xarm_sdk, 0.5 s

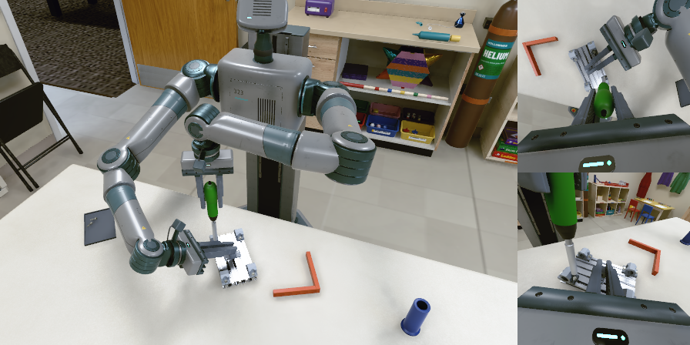R 528 73 61, -70 55 -46, 61 79 0, 10. L 506 13 205, 0 0 -100, 43 -90 0, 36. Base. Camera 1135 379 889, -73 -27 -63, -35 94 1
right.set_servo_cartesian([528.5, 73.0, 60.5, 179.5, -62.7, 142.7])
right.set_gripper_position(63)
left.set_servo_cartesian([506.5, 12.7, 204.5, 179.8, 0.1, 25.3])
left.set_gripper_position(239)
base.move(0.0, 0.0, 0.0)

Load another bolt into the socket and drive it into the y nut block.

right.set_servo_cartesian([529.9, 72.0, 77.5, 179.8, -62.1, 142.3])
right.set_gripper_position(65)
left.set_servo_cartesian([506.4, 11.8, 238.8, 179.7, 0.1, 25.4])
left.set_gripper_position(176)
